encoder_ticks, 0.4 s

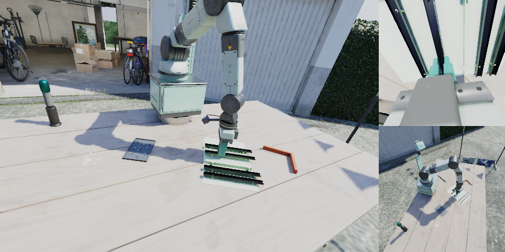R joints -3 54 8 115 -27 13 -24, 411 46 31, 0 2 -100, 85 -52 -1, 14. Camera 861 -373 451, -77 43 -47, 43 90 11
2013,2667,2142,3351,1736,2195,1778,14

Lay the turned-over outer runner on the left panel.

1998,2670,2126,3355,1733,2180,1787,10
